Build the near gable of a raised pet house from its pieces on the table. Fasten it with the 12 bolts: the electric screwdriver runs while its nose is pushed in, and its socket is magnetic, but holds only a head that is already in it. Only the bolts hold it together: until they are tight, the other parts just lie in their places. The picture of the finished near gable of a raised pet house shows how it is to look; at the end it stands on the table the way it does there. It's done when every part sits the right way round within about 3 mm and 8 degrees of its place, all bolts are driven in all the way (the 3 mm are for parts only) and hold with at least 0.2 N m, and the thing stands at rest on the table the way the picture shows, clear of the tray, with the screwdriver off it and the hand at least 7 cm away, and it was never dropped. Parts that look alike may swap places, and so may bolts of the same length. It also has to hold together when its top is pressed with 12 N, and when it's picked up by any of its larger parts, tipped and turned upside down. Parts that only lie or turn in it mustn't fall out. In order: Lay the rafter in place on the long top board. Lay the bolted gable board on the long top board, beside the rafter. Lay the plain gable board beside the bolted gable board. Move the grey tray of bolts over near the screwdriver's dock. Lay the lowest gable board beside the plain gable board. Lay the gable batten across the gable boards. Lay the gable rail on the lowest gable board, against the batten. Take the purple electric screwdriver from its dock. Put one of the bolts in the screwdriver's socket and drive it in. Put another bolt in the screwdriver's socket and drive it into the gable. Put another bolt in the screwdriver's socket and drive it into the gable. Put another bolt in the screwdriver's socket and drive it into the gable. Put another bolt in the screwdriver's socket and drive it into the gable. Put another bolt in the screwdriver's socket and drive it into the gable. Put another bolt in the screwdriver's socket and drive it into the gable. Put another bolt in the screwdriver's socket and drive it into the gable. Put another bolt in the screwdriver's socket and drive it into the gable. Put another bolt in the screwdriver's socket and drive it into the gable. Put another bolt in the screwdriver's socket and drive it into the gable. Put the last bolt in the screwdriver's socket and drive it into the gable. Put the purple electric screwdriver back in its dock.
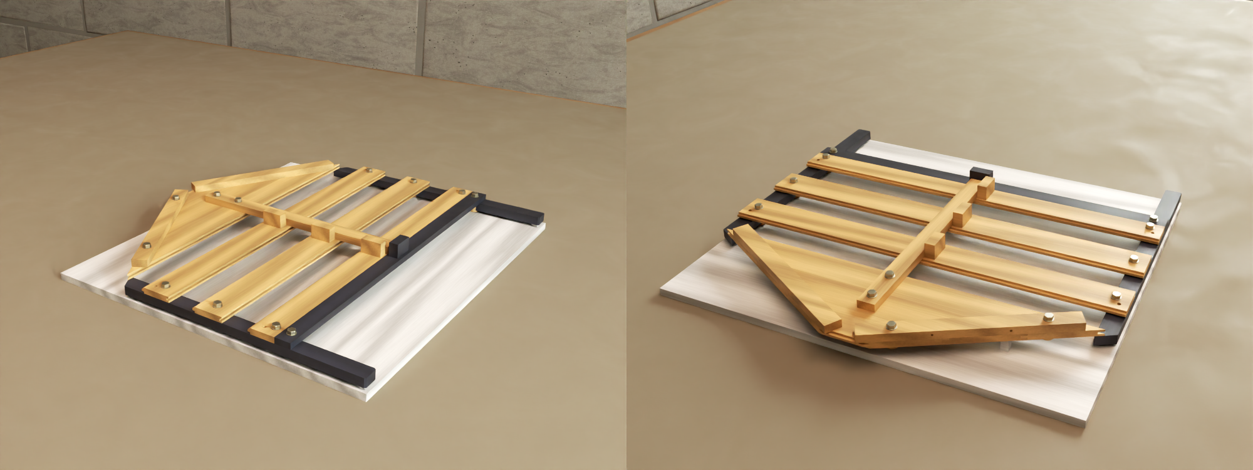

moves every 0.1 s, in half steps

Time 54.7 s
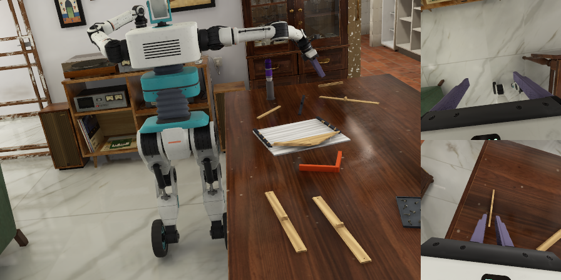C522 R638649814545589506513500401024e571570746 L389599857499600500600501499128e336552808

hold
hold
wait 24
R503500500
R504500501
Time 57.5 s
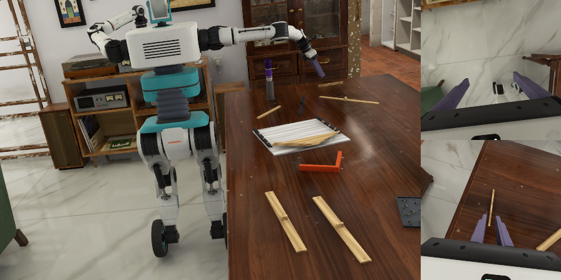C522 R638649813545589506513500401024e571569746 L389599857499600500600501499128e336552808

hold
R502500501
hold
hold
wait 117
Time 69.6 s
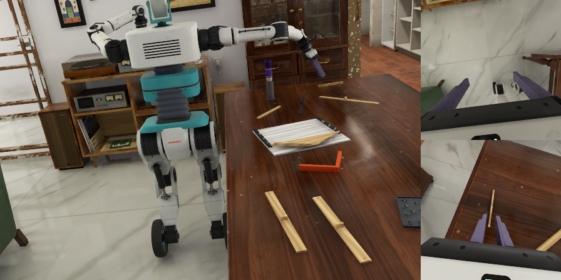C522 R639649814545589506513500401024e571570746 L389599857499600500600501499128e336552808

R500504500
R498518499
R497534500
R499542502
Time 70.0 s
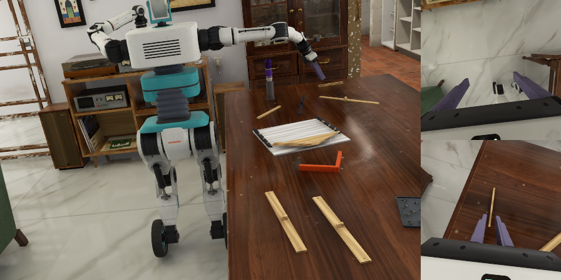C522 R638654814545589506513500401024e571570747 L389599857499600500600501499128e336552808

R502542501
R504534501
R507524501
R509520502
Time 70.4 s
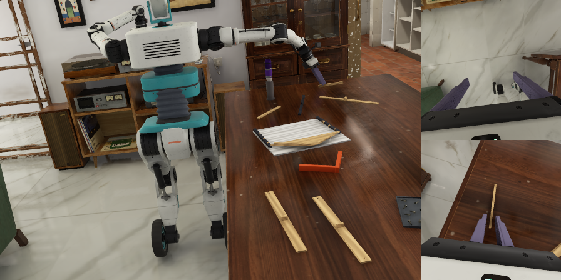C522 R640661814545589506513500401024e571573750 L389599857499600500600501499128e336552808

R508516499
R506510499
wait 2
R500498500500500500476
hold
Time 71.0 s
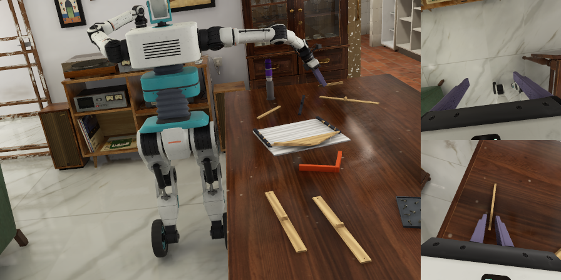C522 R640662814545589506513500401024e571574752 L389599857499600500600501499128e336552808

hold
hold
hold
hold
hold
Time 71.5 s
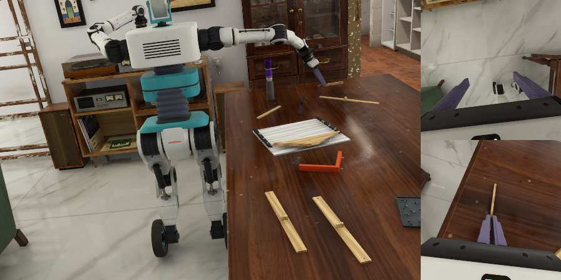C522 R640662814545589506513500401006e571574752 L389599857499600500600501499128e336552808

hold
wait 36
R500484500
R498464499
R498448499
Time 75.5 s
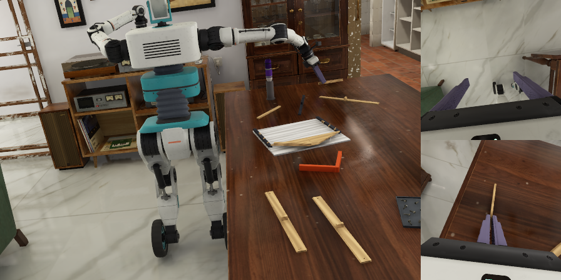C522 R640657814545589506513500401006e571573750 L389599857499600500600501499128e336552808

R498442499
R499446502
R500458500
R499476502
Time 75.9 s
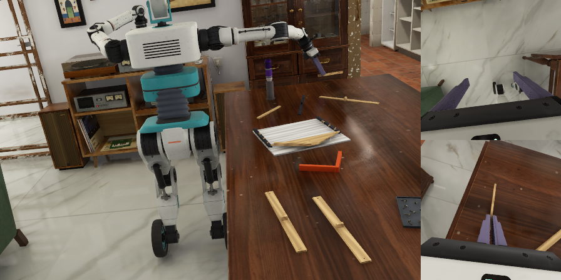C522 R640646814545589506513500401006e571570747 L389599857499600500600501499128e336552808

hold
hold
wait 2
B499500500
B495500500
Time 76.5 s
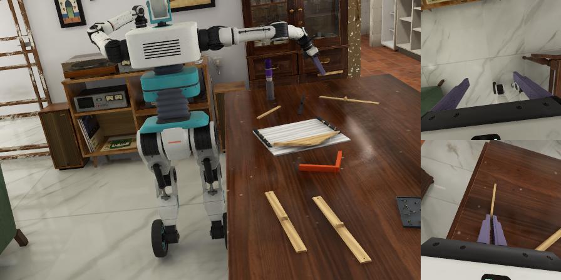C522 R640646814545589506513500401006e571570747 L389599857499600500600501499128e336552808

B489500500
B483500500
B477500499
R503498497 B472500499
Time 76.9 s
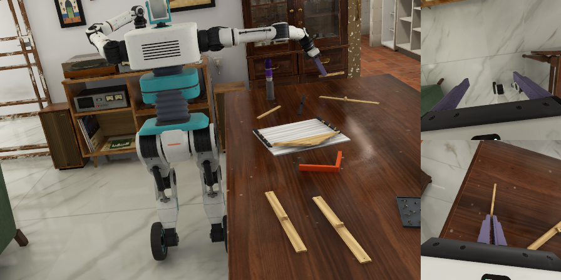C522 R640646805545589505513500401006e571570740 L389599849499600500600501499128e336552801

B467500499
R500500500 B462500500
B457500500
B452500499
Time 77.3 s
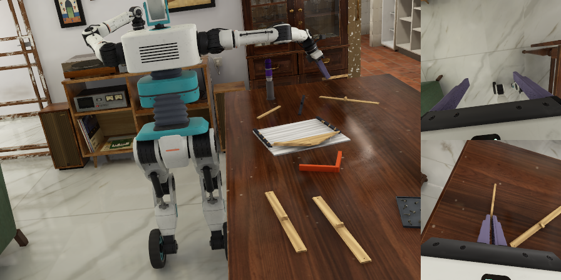C522 R640646787545589505513500401006e571570723 L389599831499600500600501499128e336552785

R500498497 B448500499
R501498496 L503498500 B444500499
B441500499
B437500499
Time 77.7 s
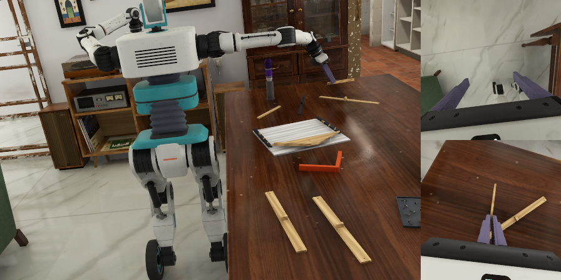C522 R640646761545589505512500401006e571570698 L390598806499600500600501499128e336551761

B435500499
B432500499
B430500499
B429500499
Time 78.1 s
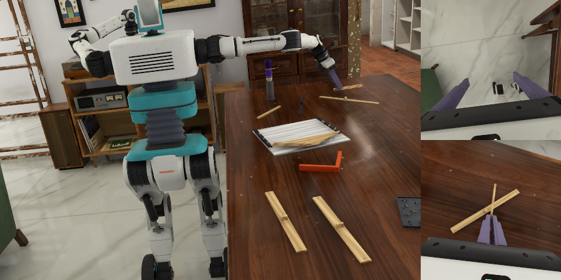C522 R640646730545589505512500401006e571570668 L390598776499600500600501498128e336551731

R498500499 B428500498
B427501498
B427501499
L498500499 B428500499
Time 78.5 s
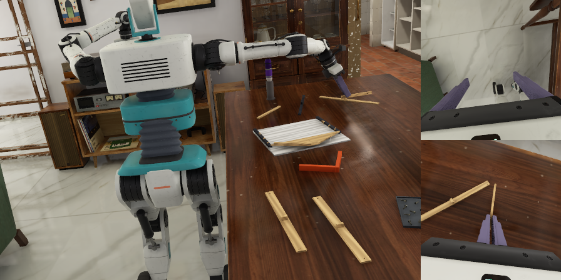C522 R640646697545589505512500401006e570569635 L389598744499600500600501498128e336551699

R502500501 B428500499
L502500501 B429500499
B431500499
B433500499
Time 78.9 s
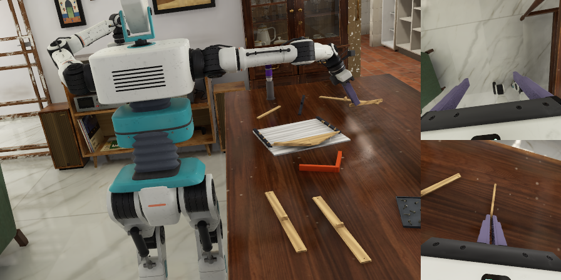C522 R639646665545589505511500401006e569570603 L389598713499600500600501497128e335551668

B436500499
B439500499
B442500499
B445500499
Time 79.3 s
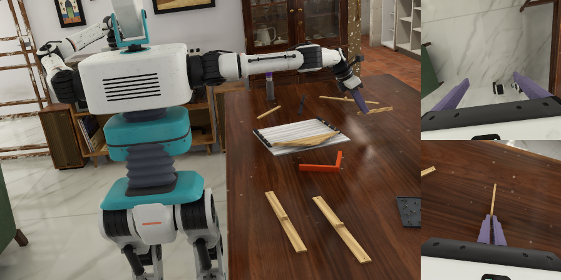C522 R639646638545589505511500401006e569570575 L389598686499600500600501497128e335551641

B450500499
B454500499
B459500499
B463500499
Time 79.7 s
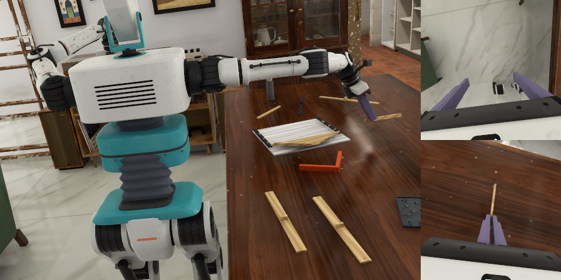C522 R639646617545589505511500401006e568570554 L389598667499600500600501497128e335551621

R499500502 B469500499
B474500500
R499502504 L497502500 B479500500
B485500500
